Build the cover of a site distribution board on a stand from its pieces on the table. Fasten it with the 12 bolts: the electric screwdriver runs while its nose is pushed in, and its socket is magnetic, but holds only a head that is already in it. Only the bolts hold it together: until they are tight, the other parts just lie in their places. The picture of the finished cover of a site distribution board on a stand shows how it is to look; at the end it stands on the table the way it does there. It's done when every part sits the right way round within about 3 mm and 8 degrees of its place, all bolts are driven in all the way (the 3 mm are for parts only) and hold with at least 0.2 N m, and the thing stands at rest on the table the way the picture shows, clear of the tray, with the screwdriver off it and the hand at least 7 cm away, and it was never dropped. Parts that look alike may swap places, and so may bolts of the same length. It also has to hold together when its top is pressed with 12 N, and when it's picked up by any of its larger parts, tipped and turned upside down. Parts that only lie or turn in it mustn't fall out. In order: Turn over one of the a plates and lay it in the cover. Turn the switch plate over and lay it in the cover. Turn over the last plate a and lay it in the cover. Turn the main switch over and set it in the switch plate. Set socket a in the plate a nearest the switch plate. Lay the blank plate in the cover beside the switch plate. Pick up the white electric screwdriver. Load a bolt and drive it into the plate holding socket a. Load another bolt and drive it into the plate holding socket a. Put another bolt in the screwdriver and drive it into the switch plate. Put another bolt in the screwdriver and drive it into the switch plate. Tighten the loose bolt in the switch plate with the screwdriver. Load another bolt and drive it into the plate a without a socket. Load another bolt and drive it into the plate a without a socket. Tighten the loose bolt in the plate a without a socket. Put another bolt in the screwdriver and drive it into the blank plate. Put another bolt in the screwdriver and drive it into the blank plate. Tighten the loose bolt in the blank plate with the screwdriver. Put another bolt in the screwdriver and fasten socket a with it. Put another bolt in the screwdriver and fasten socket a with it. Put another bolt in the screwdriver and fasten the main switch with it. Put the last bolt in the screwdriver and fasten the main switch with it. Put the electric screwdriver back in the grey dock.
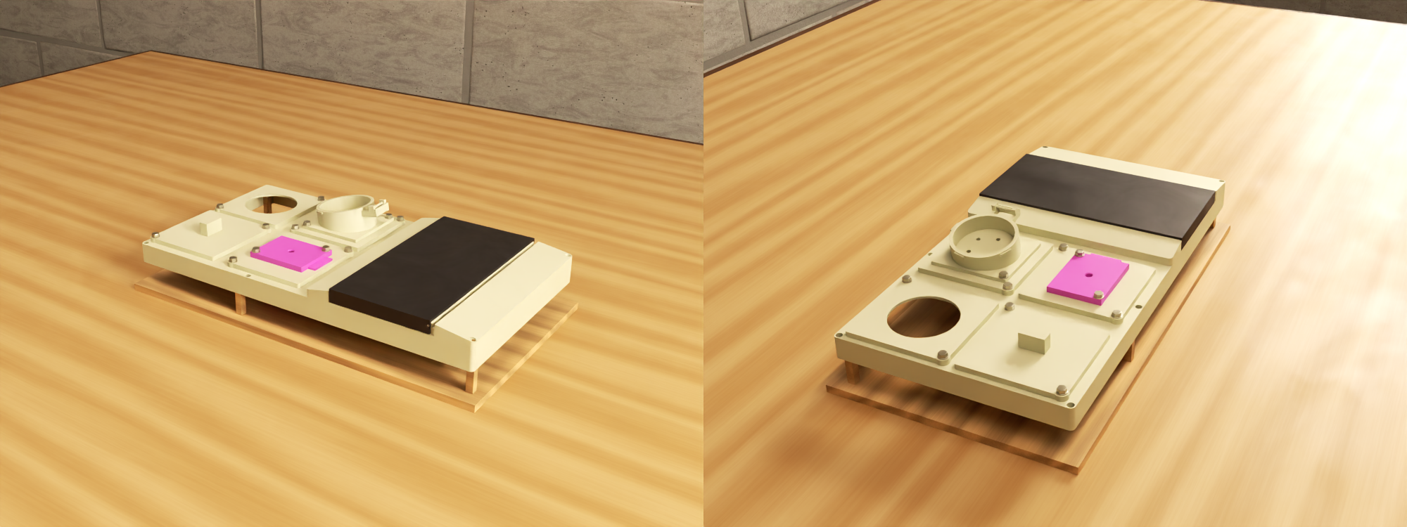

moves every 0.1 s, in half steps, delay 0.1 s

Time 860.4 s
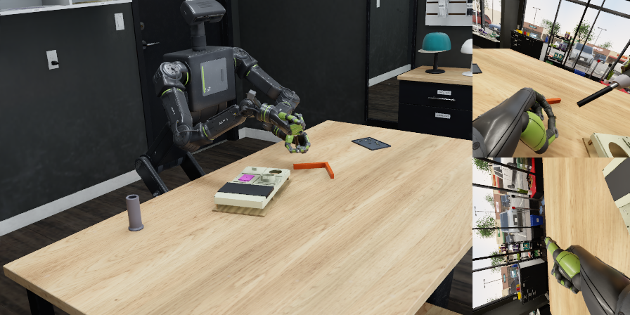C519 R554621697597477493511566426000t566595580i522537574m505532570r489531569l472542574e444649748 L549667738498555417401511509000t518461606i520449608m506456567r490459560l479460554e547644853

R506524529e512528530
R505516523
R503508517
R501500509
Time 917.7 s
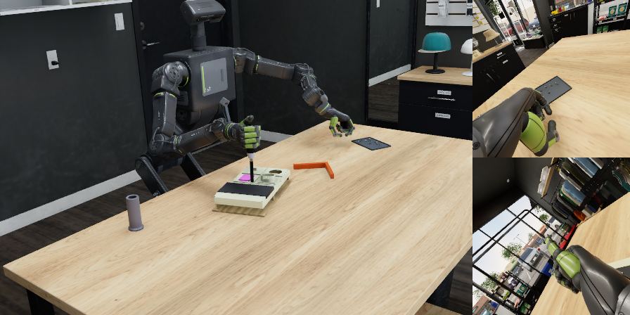C519 R518625679596494473472494404000t566595580i522537574m505532569r489531568l472542573e419658752 L606674805511594469403504478003t517466606i518440608m507457574r490460566l479461559e569620891

L564506566508484502500
L559506562507484500500e501490521
L551504556507486500500
L539502544504490500500
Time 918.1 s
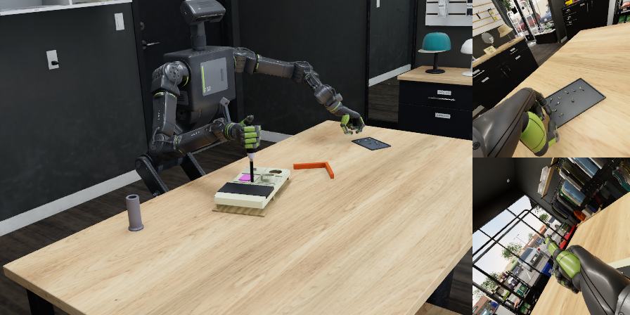C519 R518625679596494473472494404000t566595580i522537574m505532569r489531568l472542573e419658752 L619676819513596475406504467003t517466606i518440608m507457574r490460566l479461559e569619896

L525500529504494500500
L512498516503496501500
hold
L500498500
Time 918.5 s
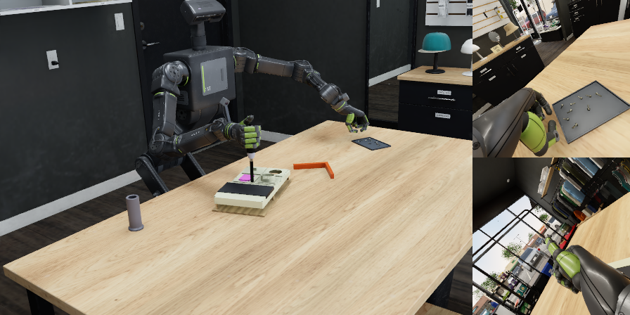C519 R518625679596494473472494404000t566595580i522537574m505532569r489531568l472542573e419658752 L623676823513597477407504464003t517466606i518440608m507457574r490460566l479461559e569619897

hold
hold
hold
hold
hold
hold
hold
hold
L498498501
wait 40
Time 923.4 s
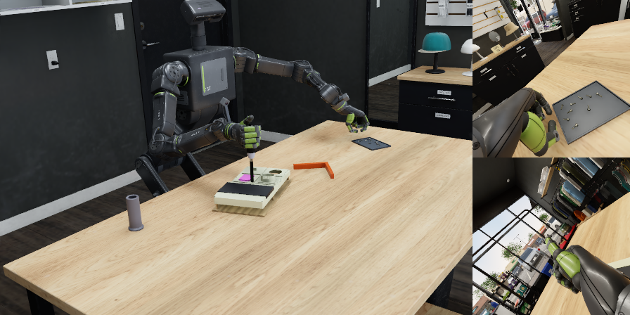C519 R518625679596494473472494404000t566595580i522537574m505532569r489531568l472542573e419658752 L623676823513597477407504464003t517466606i518440608m507457574r490460566l479461559e569619897

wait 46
R498504501 L499500498
R498500501 L501504494499504498500
R497498502 L503510486499506498500
R497498502 L505518481502508499500
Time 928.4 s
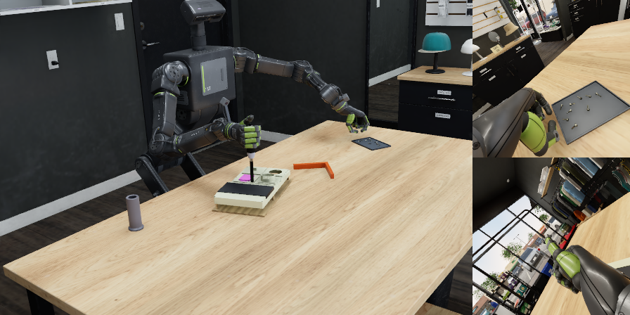C519 R518625679596494473472494404000t566595580i522537574m505532569r489531568l472542573e419658752 L623677822513596477406505466003t517466606i518440608m507457574r490460566l479461559e569619896

R495498496505500497500 L505520481502510499500
R493498488510500496500 L505520485499508498500
R490498476516500495500 L502518492
R491498466523500495500 L501516497
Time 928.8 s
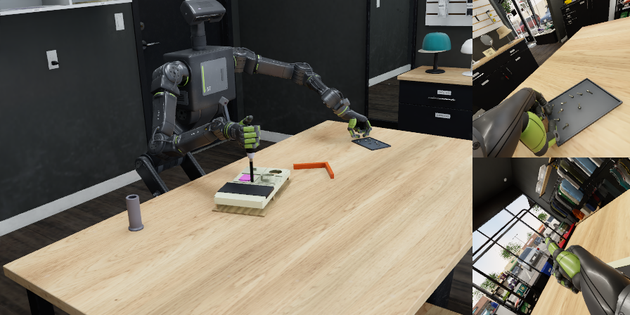C519 R517625678596494472472497404000t566595580i522537574m505532569r489531568l472542573e418657751 L625682818512596477404505471003t517466606i518440608m507457574r490460566l479461559e568621894

R488500458527500495500e493468466 L500512500500500500500
R487502456529500494500 L498508501e502498496
R485504457529500494500 L498506504
R488506458527500495500 Lt500500501i500501500
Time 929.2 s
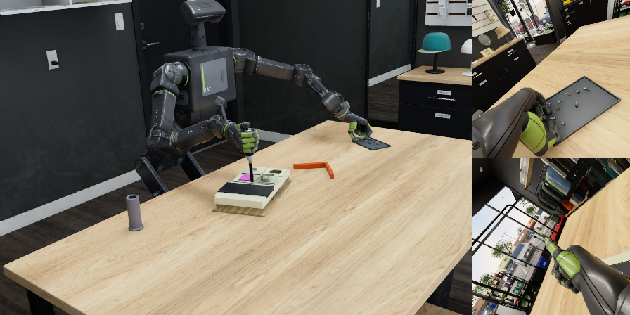C519 R515626667596495471473520406000t566595580i522537574m505532569r489531568l472542573e417650744 L625684818512596476404505471002t518465605i518440608m507457574r490460566l479461559e568622893

R495504468521500496500 Lt500496501i500505500
R496502479513500499500e501478486
R498498492507500500500 Li501505500
R499492498 Li500505500
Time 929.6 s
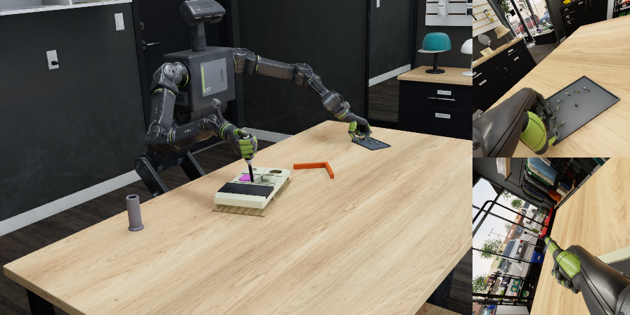C519 R514628661596495471474533409000t565595580i522537574m505532569r489531568l472542573e417646741 L625684817512596476404505472000t518462605i519444608m507457574r490460566l479461559e568621893

R499486498 Li500505500
R498480497 Lt499503501i500501500
R498478497 Lt499500500i501503499m500500499r500500498l500499499
R500480500501500502500 Lm500500497r500500497l501499498
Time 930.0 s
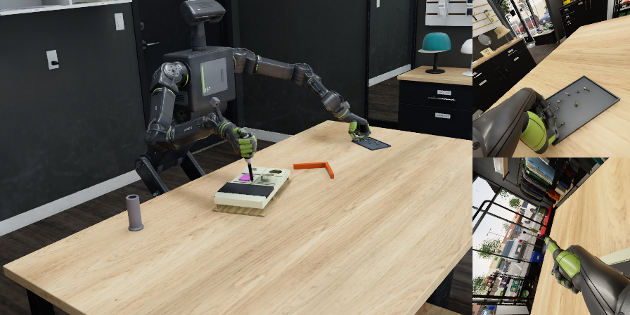C519 R513626660595495471474534410000t565595580i522537574m505532569r489531568l472542573e417644740 L625684818512596476404505471000t518462605i519448608m507457574r490460566l479461559e568621893

R501478502 Lt499499500l501500497
R500472504 Lt500498500i500502499m500500497r500500497l500500498
R500472504 Lm500500497r500500497l500500498
R502476503 Ll500499498
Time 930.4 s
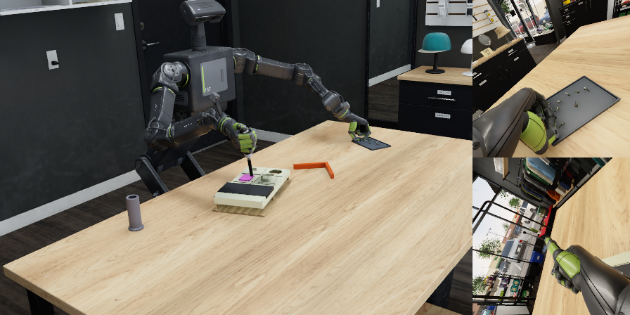C519 R513621660595496471474534410000t565595580i522537574m505532569r489531568l472542573e418642738 L625684817512596476404505471000t518462605i519448608m507457570r490460562l479461556e568621893

R502484503e500488493 L500502504m500499498r500499498
R501490502 L500500504
L500494504
R499496503 L499490503m500500499
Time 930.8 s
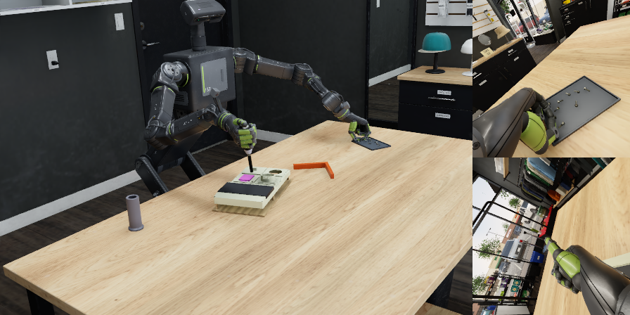C519 R514619660595496471474534410000t565595580i522537574m505532569r489531568l472542573e418641738 L625684818512596476404505472000t518462605i519449608m507456568r490459560l479460555e568621893

L498482501
L499478503t500498499
L499478503
L499482503
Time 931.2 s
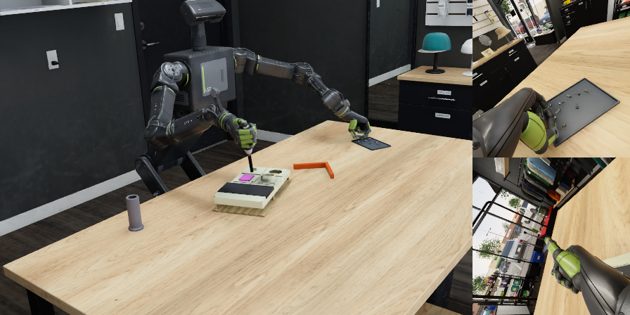C519 R514619660596496471474534410000t565595580i522537574m505532569r489531568l472542573e418641738 L625681818512596477404505471000t518462606i519449608m507456567r490459560l479460554e569620894

L501488502
hold
L498496501
hold
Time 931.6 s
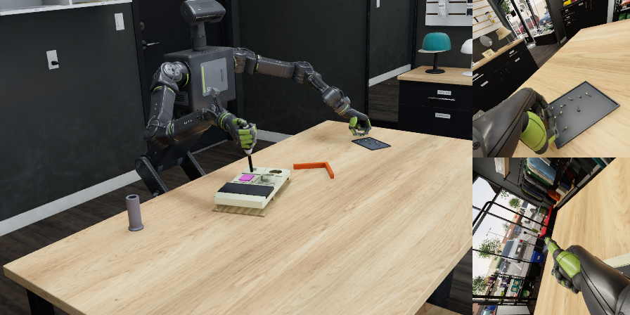C519 R514619660596496471474534410000t565595580i522537574m505532569r489531568l472542573e418641738 L625679818512596477404505471000t518462606i519449608m507456567r490459560l479460554e569619894

hold
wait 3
R500496504 L498498501t500497499
R505496509503498501500 L492498495497502499500
R513494513505496497500 L484496486496502500500
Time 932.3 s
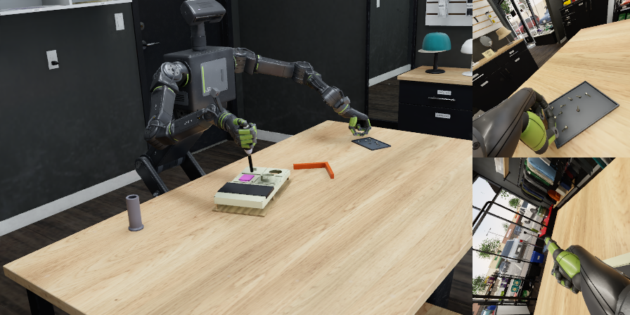C519 R514619660596496471474535410000t565595580i522537574m505532569r489531568l472542573e418641738 L624679817512596476404505472000t518461606i519448608m507456567r490459560l479460554e569620894

R529488520509494495500 L469494472493504500500
R544486529511492491500 L455490457488508500500
R557484540514488489500 L444488447486510499500
R565482549518484487500e540498501 L438488444485510498500e498508485
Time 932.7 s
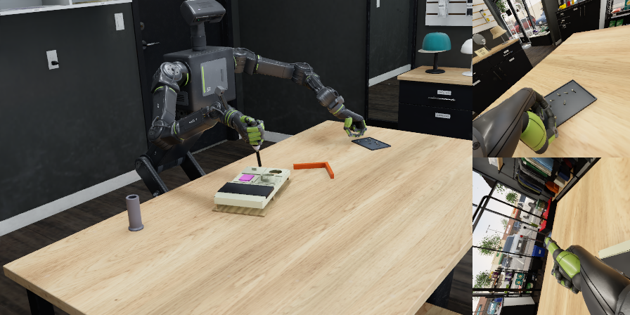C519 R524617666597491477483543412000t565595580i522537574m505532569r489531568l472542573e424642738 L615677808511594468403503476000t518461606i519448608m507456567r490459560l479460554e569621892

R567480552519484486500 L434490442483512499500
R567482552519484486500 L435490439483512499500
R568480554518484484500e548498506 L435492437483510499500e497514472
R567480552519484486500 L436490434483512499500
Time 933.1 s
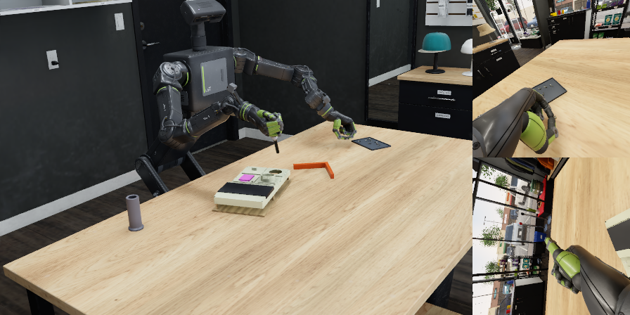C519 R539613678598482487499556417000t565595580i522537574m505532569r489531568l472542573e434642739 L601675794509589455401502484000t518461606i519448608m507456567r490459560l479460554e568624888

R561482545516486488500 L437492435483512499500
R550484535513488490500 L436494438481510500500
R535488523510492494500 L438492442481510500500e491516466
R521488515505496497500 L439490443483512499500
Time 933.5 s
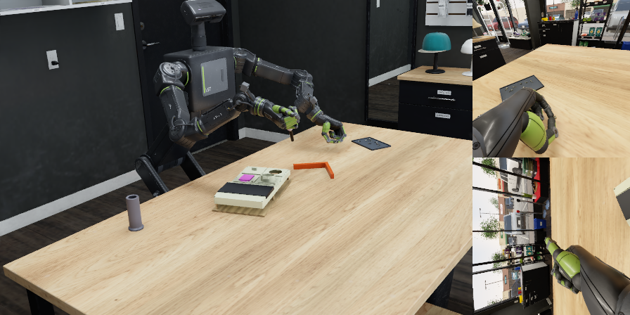C519 R550610686597475493511564424000t565595580i522537574m505532569r489531568l472542573e443641741 L588674779505582443400501492000t518461606i519448608m507456567r490459560l479460554e566628881

R510492508502498499500 L438488442485512498500
L437490440483512499500
L435488437481512500500e483516457
L433488438483510499500
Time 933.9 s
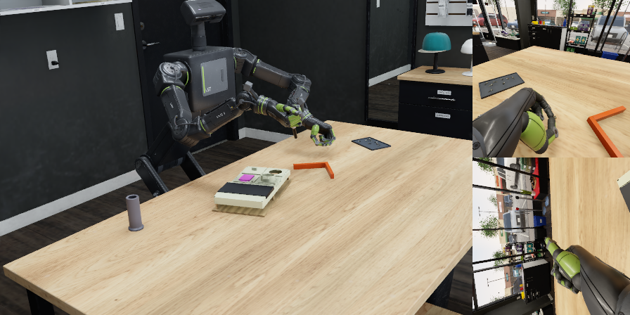C519 R552610686596474494512565425000t565595580i522537574m505532569r489531568l472542573e444641741 L574672765500574433400501501000t518461606i519448608m507456567r490459560l479460554e563632873

L436488438483510499500
L440490441483512499500e478518457
L442488440483512499500
L439488439483510499500t500497498e472514451
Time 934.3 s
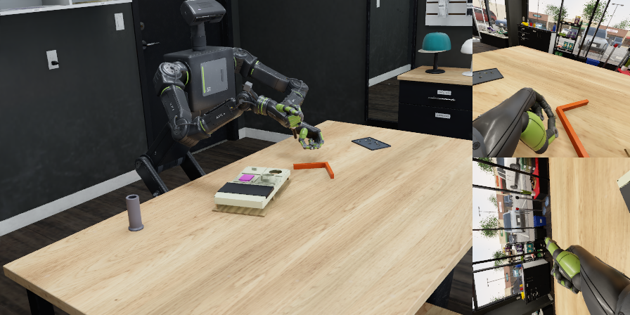C519 R552610686597475494512565425000t565595580i522537574m505532569r489531568l472542573e444641741 L560669751495566425400503509000t518461606i519448608m507456567r490459560l479460554e558636863

L444490443483508499500
L451490450486508499500
L467492469490506499500
L481494484494504499500
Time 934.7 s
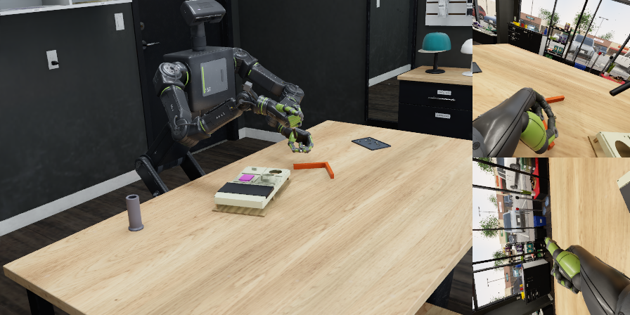C519 R552610686596474494512565425000t565595580i522537574m505532569r489531568l472542573e444641741 L550668740491558419401505514000t518461606i519448608m507456567r490459560l479460554e553638856

L493496493497502499500
L497496499
hold
hold
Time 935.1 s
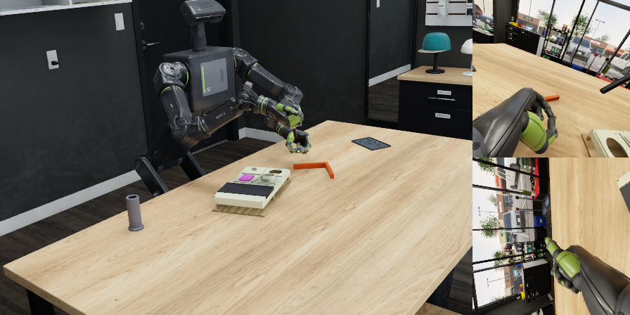C519 R552610686596474494512565425000t565595580i522537574m505532569r489531568l472542573e444641741 L549667738490557418401505515000t518461606i519448608m507456567r490459560l479460554e551639854

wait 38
R499498506
R501502509 L500498504498500501500
R503508517501502502500 L500498504496500500500
R506520529 L499496503494500501500e501500502
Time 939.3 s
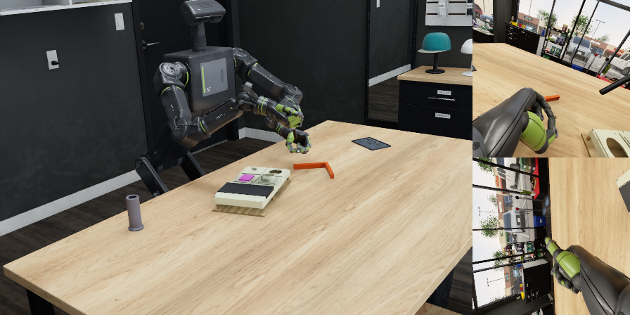C519 R552611688597475493512565425000t565595580i522537574m505532569r489531568l472542573e444642742 L549668738490556418401505515000t518461606i519448608m507456567r490459560l479460554e551640854

R508534540502502503500e500526519 L499496503494500501500
R508542544502504503500 L500496504494500501500
R510542543500504504500
R509540541500504504500 L499498503498500501500
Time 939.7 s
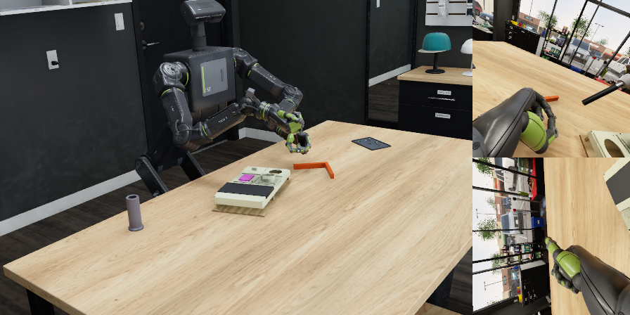C519 R553619695597477491509566425000t565595580i522537574m505532569r489531568l472542573e444647746 L549667738490553416401505515000t518461606i519448608m507456567r490459560l479460554e551640855

R508532535e512532535
R507524531
R506516525501500502500
R503506517
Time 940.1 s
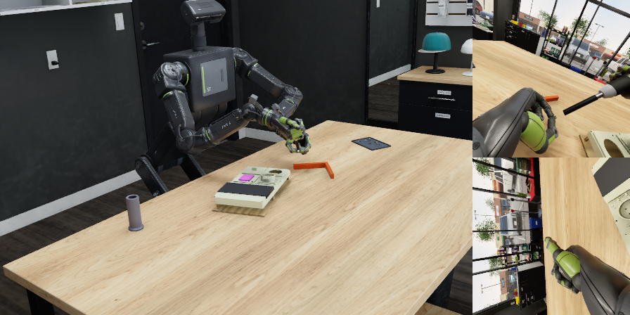C519 R555627702597478490507566425000t565595580i522537574m505532569r489531568l472542573e446655753 L549667738489553416401504515000t518461606i519448608m507456567r490459560l479460554e551640855

R502502511
L499496503
hold
R499496503
hold
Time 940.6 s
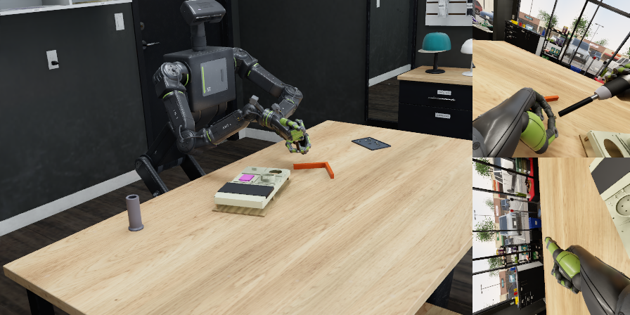C519 R555627703597478490507566425000t565595580i522537574m505532569r489531568l472542573e446656754 L549667738489553416401504515000t518461606i519448608m507456567r490459560l479460554e551640855

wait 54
L499496503
L500494500
L501490497
L498490497
L499490498
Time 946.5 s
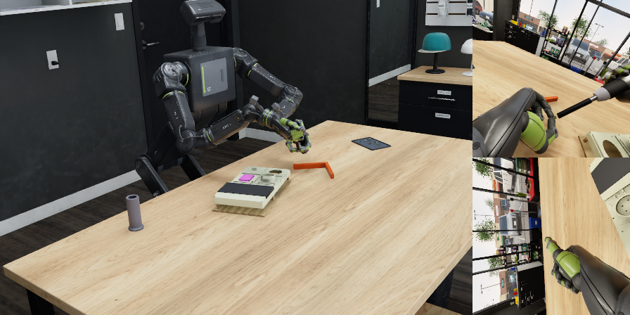C519 R555627703597478490507566425000t565595580i522537574m505532569r489531568l472542573e446656754 L549666737489553416401504515000t518461606i519448608m507456567r490459560l479460554e551640854

hold
hold
L498498501
hold
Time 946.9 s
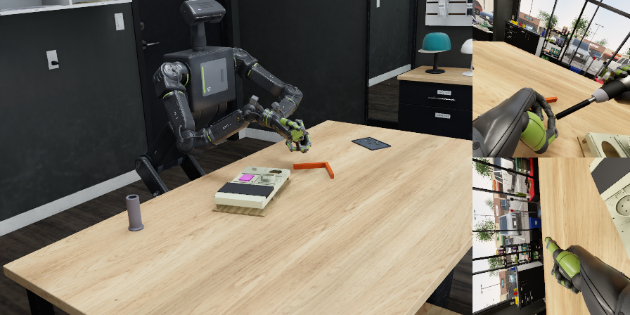C519 R555627703597478490507566425000t565595580i522537574m505532569r489531568l472542573e446656754 L549666737490553416401504515000t518461606i519448608m507456567r490459560l479460554e551640854

L497496502
hold
hold
Rr500501495 L499496503
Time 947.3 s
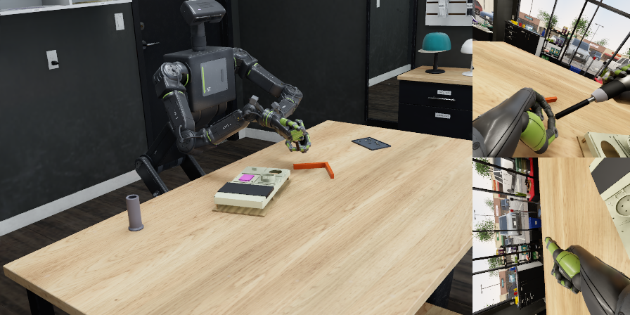C519 R555627703597478490507566425000t565595580i522537574m505532569r489531568l472542573e446656754 L548665737490553416401504515000t518461606i519448608m507456567r490459560l479460554e551640854

hold
L501496502
L500496500
hold
L499498503
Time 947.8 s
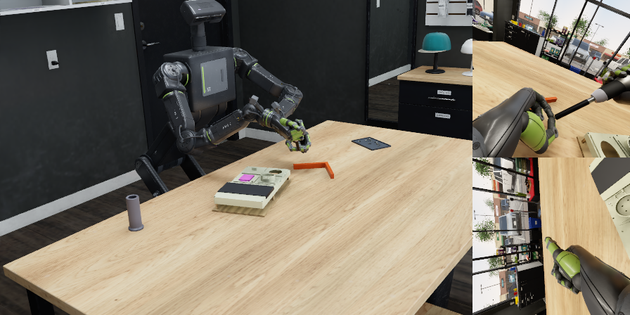C519 R555627703597478490507566425000t565595580i522537574m505532569r489531568l472542573e446656754 L548665737489553416401504515000t518461606i519448608m507456567r490459560l479460554e551639854

L500500504
L501504509
L501506509
Li500502499
